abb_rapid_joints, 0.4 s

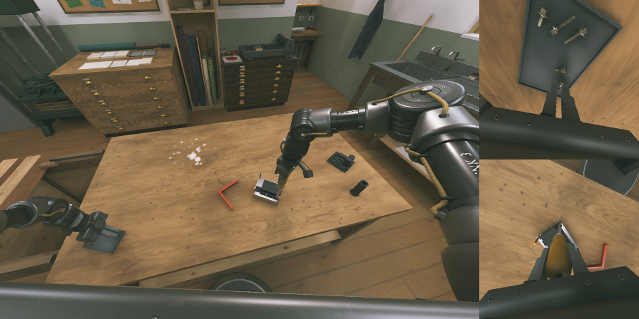R joints 96 20 -119 95 -62 4 116, 534 -173 225, 1 1 -100, -75 66 0, 34. L joints 49 67 -103 61 -36 30 5, 344 589 24, 2 -37 -93, 100 7 0, 10. Torso joints 867. Base. Camera 129 3 801, 66 2 -75, 3 -100 0
T_ROB_R: MoveAbsJ [96.1,20.0,-119.3,94.6,-61.9,3.6,115.9], vmax, fine, tool0;
T_ROB_R: g_MoveTo 34.1;
T_ROB_L: MoveAbsJ [49.0,67.3,-103.1,61.4,-35.6,30.1,4.6], vmax, fine, tool0;
T_ROB_L: g_MoveTo 10.1;
Set_torso [866.9];
Set_base [0.0,0.0,0.0];

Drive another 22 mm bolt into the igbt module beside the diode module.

T_ROB_R: MoveAbsJ [96.2,19.9,-119.2,94.7,-62.0,3.7,116.0], vmax, fine, tool0;
T_ROB_R: g_MoveTo 0.0;
T_ROB_L: MoveAbsJ [48.1,66.2,-103.1,59.6,-34.9,30.8,4.5], vmax, fine, tool0;
